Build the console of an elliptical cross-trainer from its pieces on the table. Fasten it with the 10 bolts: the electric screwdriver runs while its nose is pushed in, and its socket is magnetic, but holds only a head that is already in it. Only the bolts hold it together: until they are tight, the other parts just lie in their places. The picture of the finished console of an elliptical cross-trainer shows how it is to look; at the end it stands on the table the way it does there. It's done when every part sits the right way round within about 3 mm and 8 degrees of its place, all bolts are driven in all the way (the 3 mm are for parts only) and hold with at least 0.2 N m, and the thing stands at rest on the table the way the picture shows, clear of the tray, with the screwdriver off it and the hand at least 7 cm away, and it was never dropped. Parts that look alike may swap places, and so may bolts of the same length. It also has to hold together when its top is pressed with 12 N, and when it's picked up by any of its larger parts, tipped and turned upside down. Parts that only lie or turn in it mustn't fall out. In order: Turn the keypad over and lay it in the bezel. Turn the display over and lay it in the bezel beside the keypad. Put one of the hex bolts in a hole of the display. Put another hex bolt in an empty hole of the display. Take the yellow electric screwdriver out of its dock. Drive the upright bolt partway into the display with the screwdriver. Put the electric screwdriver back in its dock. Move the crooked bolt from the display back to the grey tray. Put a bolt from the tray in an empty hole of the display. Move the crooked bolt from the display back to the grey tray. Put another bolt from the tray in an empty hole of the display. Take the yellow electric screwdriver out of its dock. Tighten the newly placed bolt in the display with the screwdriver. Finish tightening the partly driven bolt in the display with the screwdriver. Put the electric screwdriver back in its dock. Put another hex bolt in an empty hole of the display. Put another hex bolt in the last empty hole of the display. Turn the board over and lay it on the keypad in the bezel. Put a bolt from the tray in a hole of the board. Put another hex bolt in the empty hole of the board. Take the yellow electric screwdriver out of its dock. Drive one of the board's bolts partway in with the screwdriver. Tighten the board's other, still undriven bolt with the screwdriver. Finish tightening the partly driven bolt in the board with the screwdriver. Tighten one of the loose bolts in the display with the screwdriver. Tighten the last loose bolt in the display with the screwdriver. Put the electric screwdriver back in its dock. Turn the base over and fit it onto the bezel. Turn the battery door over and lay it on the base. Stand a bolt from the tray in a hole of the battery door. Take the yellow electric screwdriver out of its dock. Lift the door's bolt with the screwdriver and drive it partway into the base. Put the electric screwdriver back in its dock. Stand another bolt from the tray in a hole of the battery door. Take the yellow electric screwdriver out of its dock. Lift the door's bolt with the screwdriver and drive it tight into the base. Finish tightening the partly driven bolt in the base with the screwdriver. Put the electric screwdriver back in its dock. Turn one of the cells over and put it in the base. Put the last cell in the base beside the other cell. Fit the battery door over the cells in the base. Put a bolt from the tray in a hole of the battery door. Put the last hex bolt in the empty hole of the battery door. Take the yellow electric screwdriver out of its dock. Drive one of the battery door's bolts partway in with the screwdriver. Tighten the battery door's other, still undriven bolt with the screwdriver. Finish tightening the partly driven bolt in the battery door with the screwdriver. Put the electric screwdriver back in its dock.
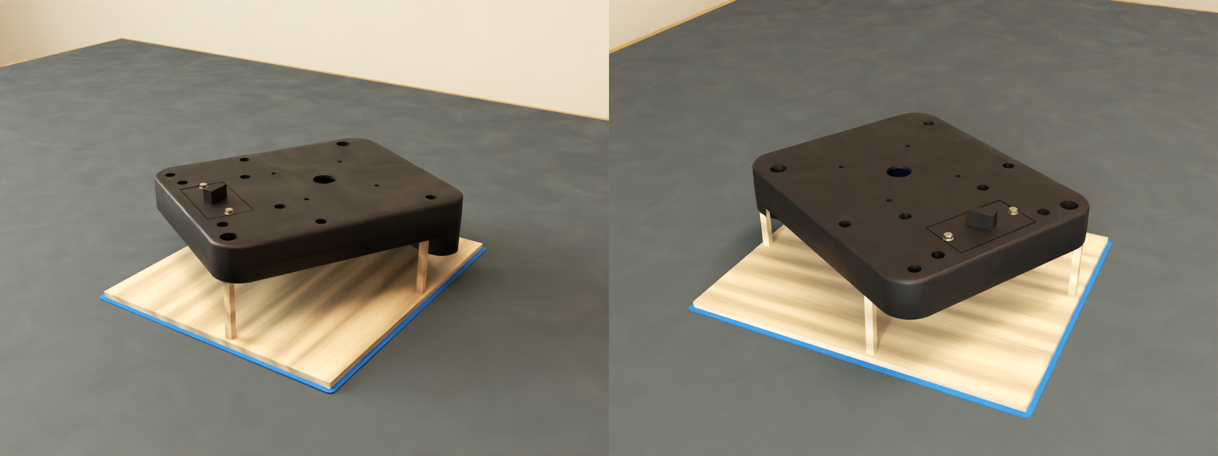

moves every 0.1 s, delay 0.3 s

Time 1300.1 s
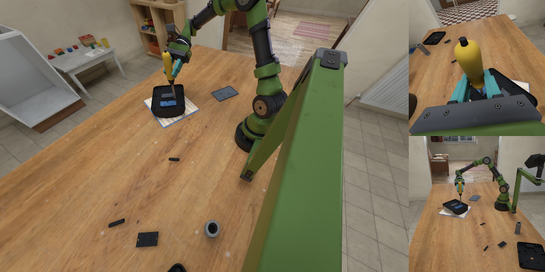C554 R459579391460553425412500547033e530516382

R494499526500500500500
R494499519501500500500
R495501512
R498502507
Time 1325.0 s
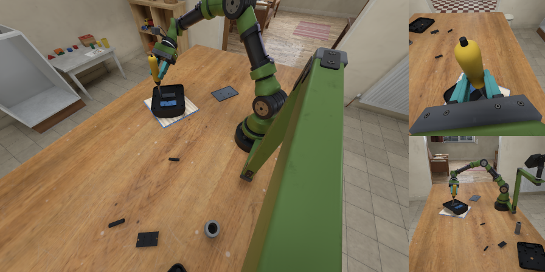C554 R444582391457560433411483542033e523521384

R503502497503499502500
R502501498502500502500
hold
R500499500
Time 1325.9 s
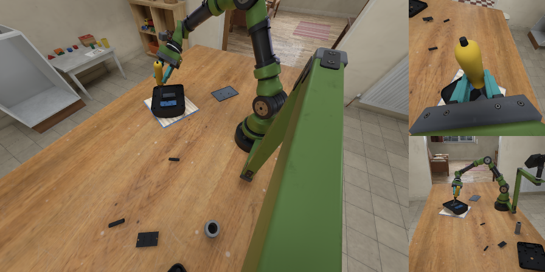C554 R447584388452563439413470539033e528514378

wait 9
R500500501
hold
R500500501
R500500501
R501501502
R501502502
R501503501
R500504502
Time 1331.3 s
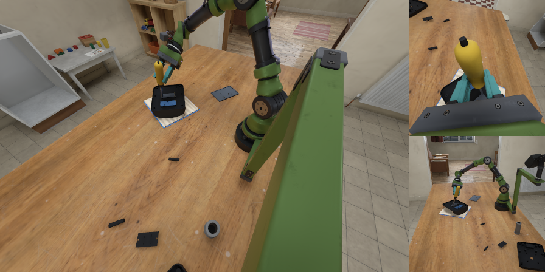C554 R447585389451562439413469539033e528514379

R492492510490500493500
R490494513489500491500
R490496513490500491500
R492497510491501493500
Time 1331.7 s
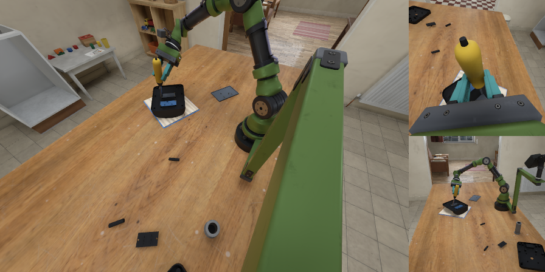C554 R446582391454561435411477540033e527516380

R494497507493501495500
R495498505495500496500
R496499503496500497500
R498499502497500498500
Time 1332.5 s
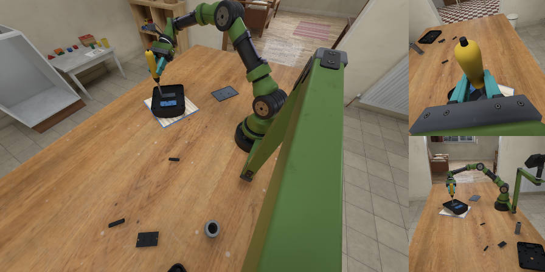C554 R441581397464554424410500543033e517530390

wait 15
R500499498
R501498495
R501497493
R500498493
R500501495
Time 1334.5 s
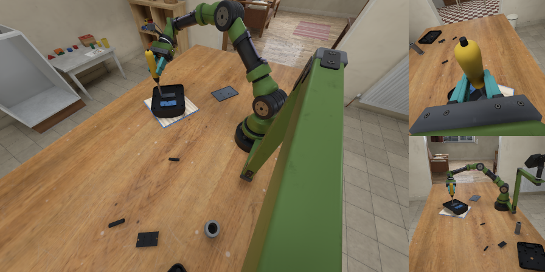C554 R440581396464554424410500543033e517530390

R501502498
R501501500
hold
R500500500
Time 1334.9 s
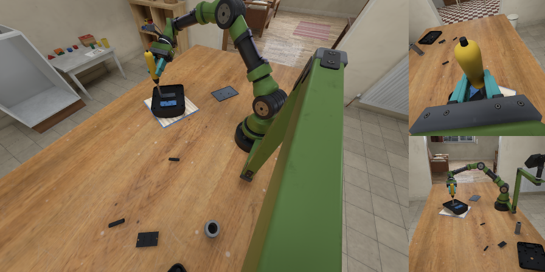C554 R441581394464554424410500543033e518528389

hold
hold
hold
hold
hold
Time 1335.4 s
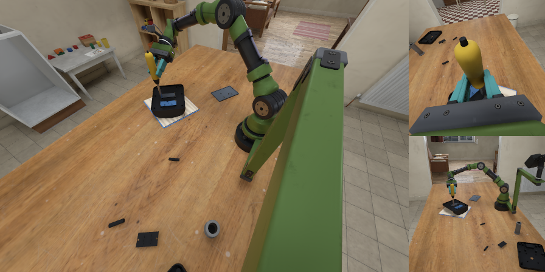C554 R441581394464554424410500543033e518528389

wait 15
R501500497503500502500
R504501493509500504500
R506502491513500505500
R506504490513500506500
R505504492511500505500
R504504495508500504500
R503503497506500503500
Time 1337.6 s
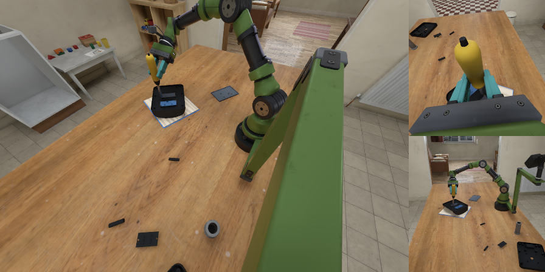C554 R442582391461560431410490542033e521522384

R501501498504500502500
R500500499
hold
hold
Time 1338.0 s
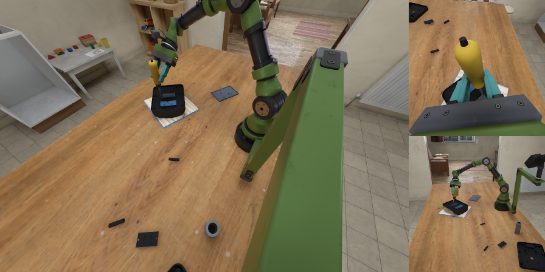C554 R444584389457567439411479540033e525516378

hold
hold
hold
hold
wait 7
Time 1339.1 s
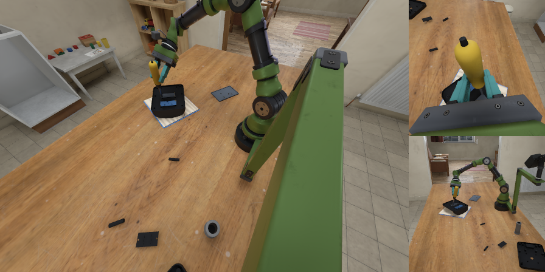C554 R444584388456567440411477540033e525515378

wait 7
R500500500
R500501500
R500501501
R501501501
R501502502
R501503502
R501504502
R501504502
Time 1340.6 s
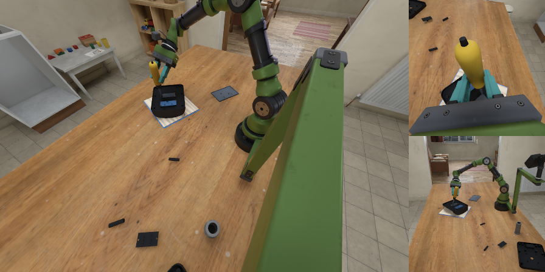C554 R444585388456567440411477540033e525515378

R501505502
R501505502
hold
hold
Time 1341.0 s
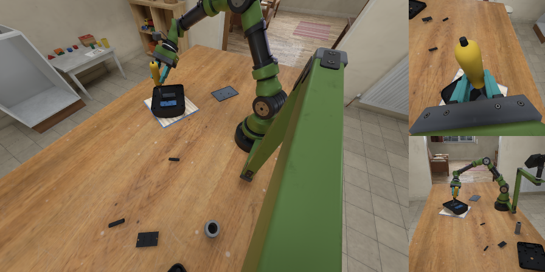C554 R444585389456567440411477540033e525516378

R501503500
R501502499
R500502499
hold
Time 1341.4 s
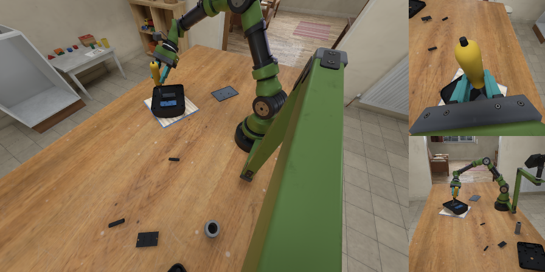C554 R444585389455567440411476540033e525516378

hold
R501502500
hold
hold
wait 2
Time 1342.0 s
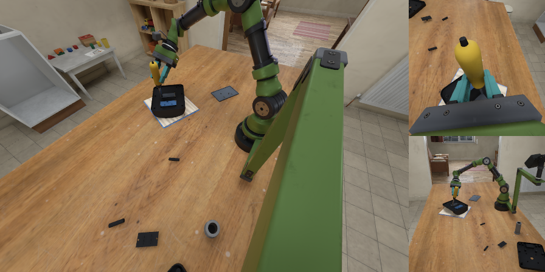C554 R444585389456567441411477540033e525516378

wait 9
R500502500500500500500
R500501500
R501500500
R501499500
hold
R500498500
R500497500
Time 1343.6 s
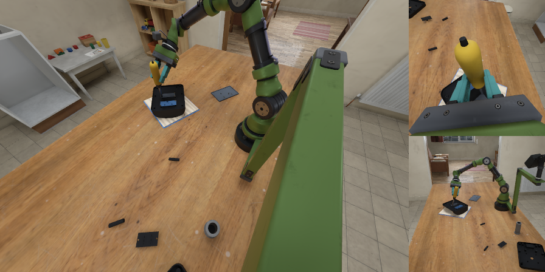C554 R444585389455567441411476540033e525515378

R499495502497500499500
R496493507492500496500
R494493511488500494500
R493493513486500494500
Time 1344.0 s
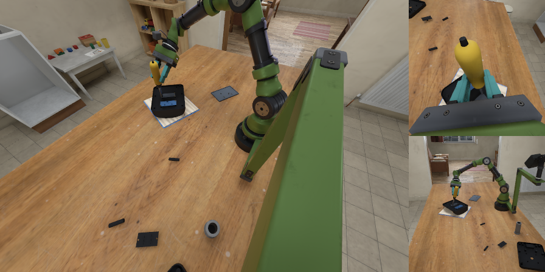C554 R444584389456567441411477540033e525515378

R493494513487500495500
R494497510491501496500
R496499507494501498500
R497499504496500499500
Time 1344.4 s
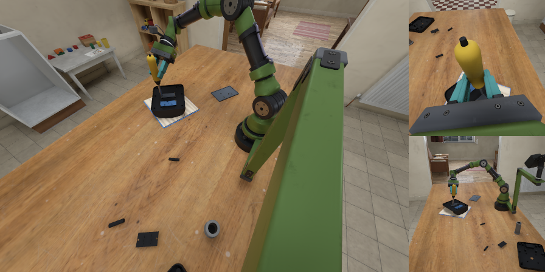C554 R442582393461560430410490542033e520523385

R498499502497500499500
hold
hold
hold
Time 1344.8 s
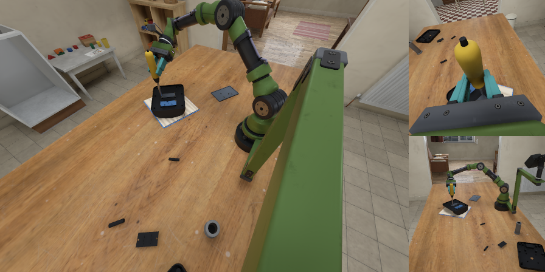C554 R440581397463554425410499543033e517529390

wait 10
R501499499
R501499496
R501498495
R501498495
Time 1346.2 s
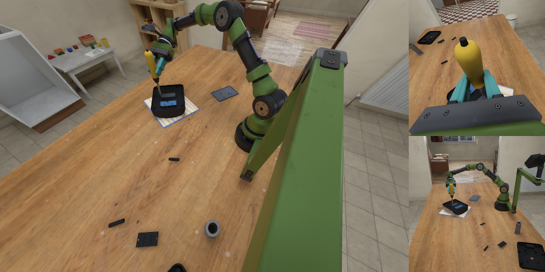C554 R440581397463554424410500543033e517530390

R501500496
R501501497
R500501499
hold
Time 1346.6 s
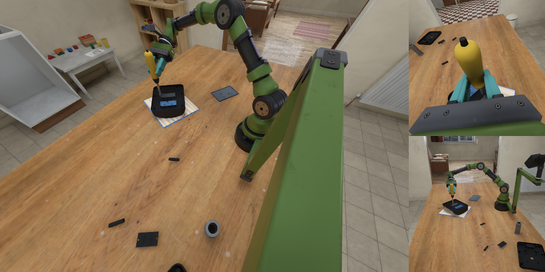C554 R440581395463554424410500544033e518528389

R500500500
hold
hold
hold
hold
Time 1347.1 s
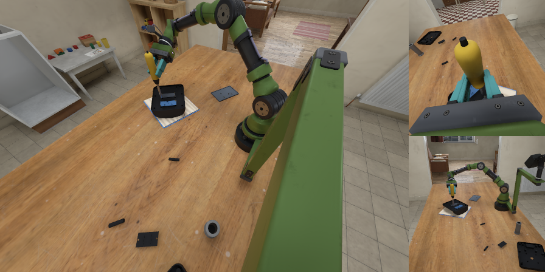C554 R440581394463554424410500543033e518528389

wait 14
R503500498502500503500
R507500496506500506500
R510501494509500508500
R510502494510500509500
R509503494509500509500
R508503496507500507500
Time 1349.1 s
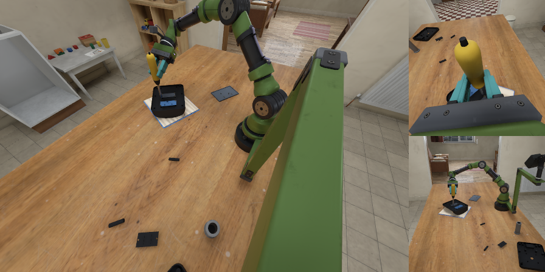C554 R443582392459557429410489543033e522522385

R507502498505500505500
R505502499504499504500
R503502498503499502500
R502501498502500501500
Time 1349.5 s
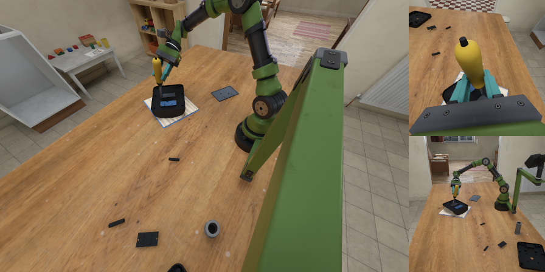C554 R446583391453559435412476542033e526517382

hold
R501499500500500501500
hold
hold
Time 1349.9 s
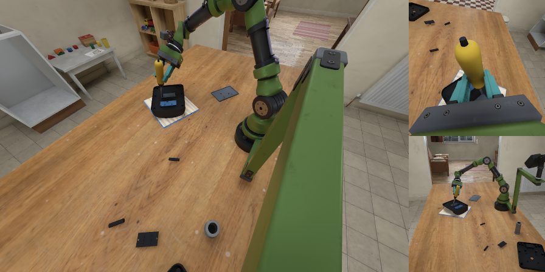C554 R447584390451561437413471540033e528515380

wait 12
R499500500
hold
R500501500
R500501500
R500502500
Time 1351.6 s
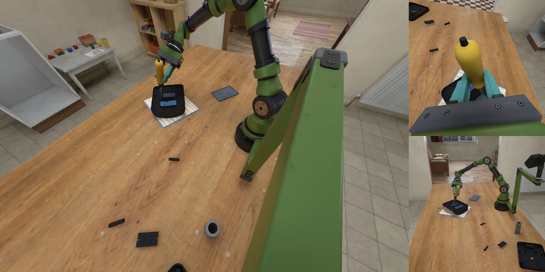C554 R447584390451560437413470540033e528515380

R500502501
R500502501
R501502501
R501502501
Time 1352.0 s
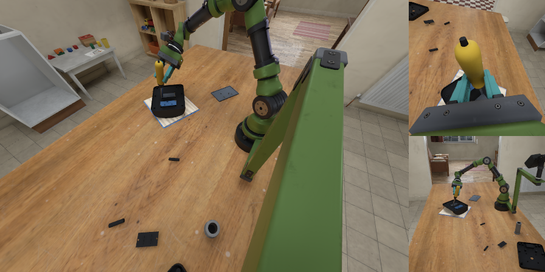C554 R447585390451560437413470540033e528515380

R501503502
R500504502
hold
R501501500
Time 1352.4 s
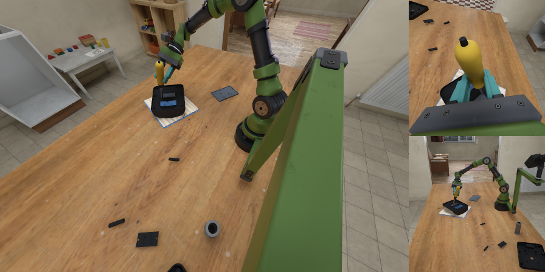C554 R447585390450560437413470540033e528516380

R501500500
R501500500
hold
hold
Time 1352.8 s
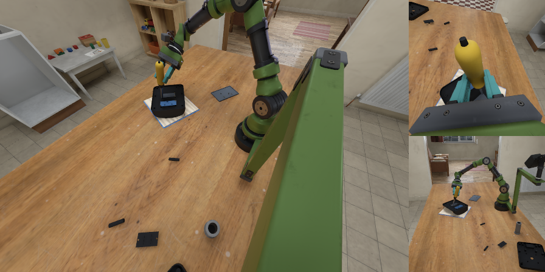C554 R447585390450560437413470540033e528516381

hold
hold
hold
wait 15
R498499503498500497500
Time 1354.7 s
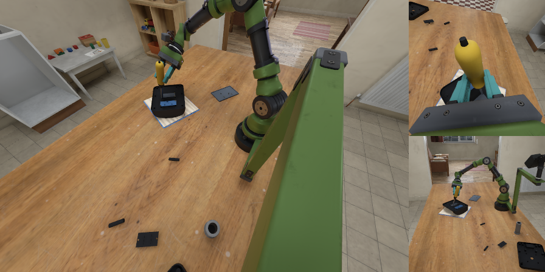C554 R447585390450560437413470540033e528516381

R494498506495500494500
R491497508493501492500
R490498509492501492500
R489498509492500492500
R490498509493500492500
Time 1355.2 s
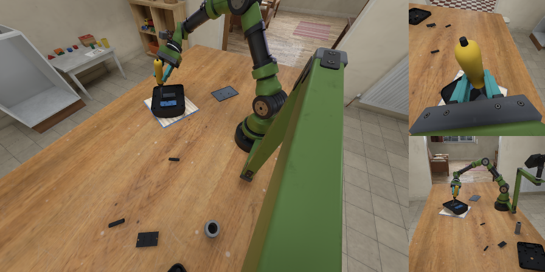C554 R446585392454559434412477541033e526518382

R492499508493500493500
R494499507494501495500
R495499505496501496500
R497499503498500497500
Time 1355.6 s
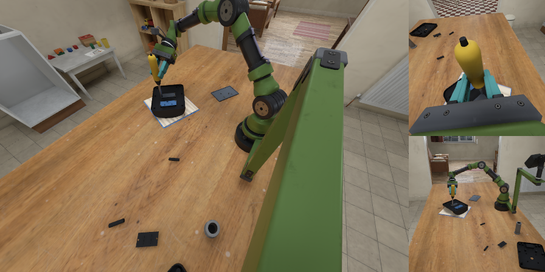C554 R441584396461556427410493543033e520526388

R499499501499500499500
hold
R500499500
hold
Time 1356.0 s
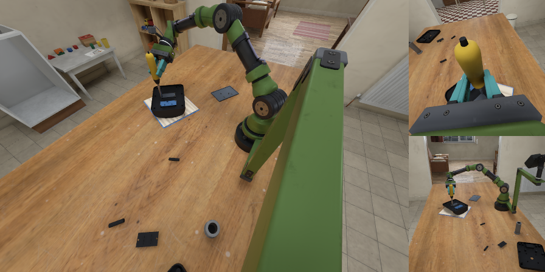C554 R440583398463553424410500543033e516531391

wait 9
R500500500
R500502500
R501504501
R501506501
R501506501
R501505501
